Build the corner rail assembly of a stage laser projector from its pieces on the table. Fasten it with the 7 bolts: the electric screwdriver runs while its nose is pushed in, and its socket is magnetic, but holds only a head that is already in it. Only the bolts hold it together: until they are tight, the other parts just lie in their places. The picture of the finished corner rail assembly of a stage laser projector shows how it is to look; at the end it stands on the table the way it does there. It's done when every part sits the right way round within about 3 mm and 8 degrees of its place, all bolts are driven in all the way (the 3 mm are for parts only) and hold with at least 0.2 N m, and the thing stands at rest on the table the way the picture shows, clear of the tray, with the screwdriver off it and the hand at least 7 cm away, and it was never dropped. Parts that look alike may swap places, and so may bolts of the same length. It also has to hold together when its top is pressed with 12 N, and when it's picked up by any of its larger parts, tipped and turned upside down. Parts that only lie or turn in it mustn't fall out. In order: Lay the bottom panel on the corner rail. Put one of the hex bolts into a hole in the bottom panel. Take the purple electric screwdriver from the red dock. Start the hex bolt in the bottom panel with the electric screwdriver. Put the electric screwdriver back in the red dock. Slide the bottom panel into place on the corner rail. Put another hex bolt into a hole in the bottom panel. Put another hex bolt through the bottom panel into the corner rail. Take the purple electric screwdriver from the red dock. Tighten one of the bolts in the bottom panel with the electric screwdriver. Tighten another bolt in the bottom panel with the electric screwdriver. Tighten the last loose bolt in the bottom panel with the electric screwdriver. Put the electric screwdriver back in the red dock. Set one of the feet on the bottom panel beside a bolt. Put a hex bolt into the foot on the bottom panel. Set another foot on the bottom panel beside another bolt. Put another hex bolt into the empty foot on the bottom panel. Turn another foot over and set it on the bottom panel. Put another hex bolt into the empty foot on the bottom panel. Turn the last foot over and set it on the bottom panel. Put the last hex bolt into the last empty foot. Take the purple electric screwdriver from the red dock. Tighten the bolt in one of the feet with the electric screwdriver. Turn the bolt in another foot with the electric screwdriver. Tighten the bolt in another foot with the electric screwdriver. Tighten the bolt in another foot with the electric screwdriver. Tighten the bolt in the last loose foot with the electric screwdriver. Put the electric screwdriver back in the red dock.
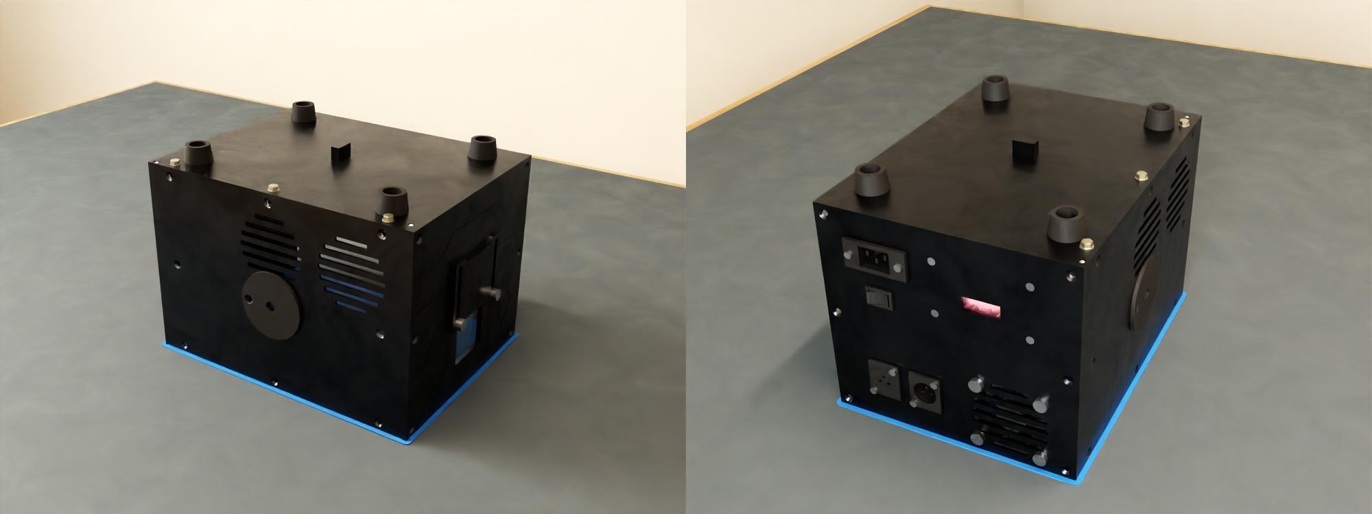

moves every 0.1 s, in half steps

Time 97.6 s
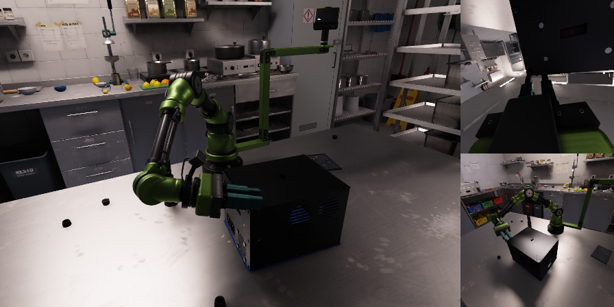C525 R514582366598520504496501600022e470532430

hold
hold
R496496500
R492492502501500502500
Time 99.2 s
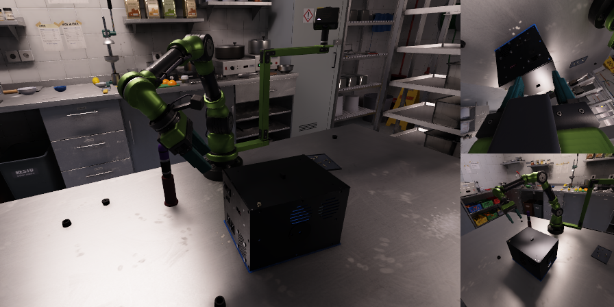C525 R482572397549584521494479598060e479508456

R438500580500498558500
R440500579496500559500
R443500579494500560500
R444502581491500559500
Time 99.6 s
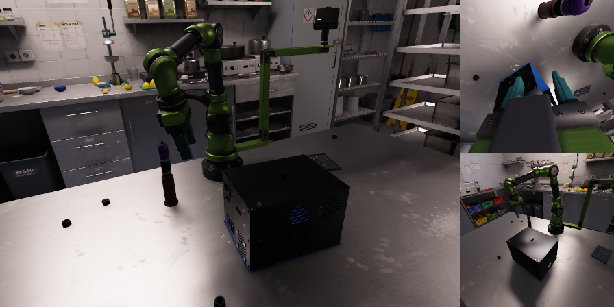C525 R469572413510598518503482598060e486501476

R447504579489500556500
R450508575487500552500
R456512566488498545500
R464514557490498537500
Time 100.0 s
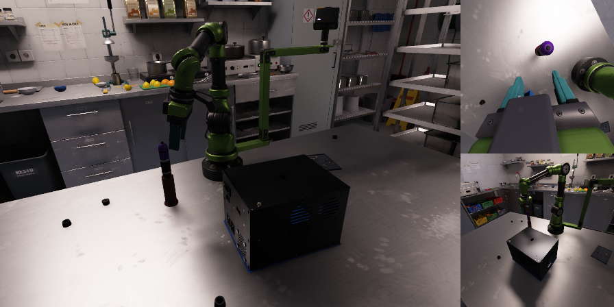C525 R458573429473596508508494599060e490500498

R474514542492500529500
R483510526494500518500
R489506513496500509500
R496504505
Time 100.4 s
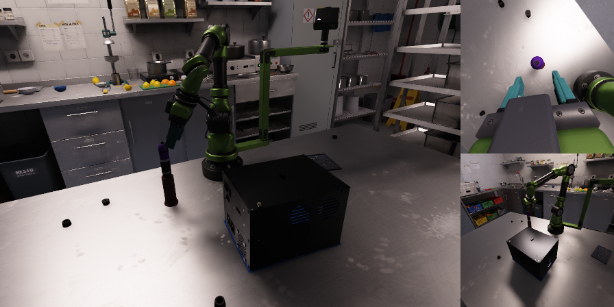C525 R454575435460591503509501600060e492502507

R499502503
hold
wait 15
R500502500
R497504499
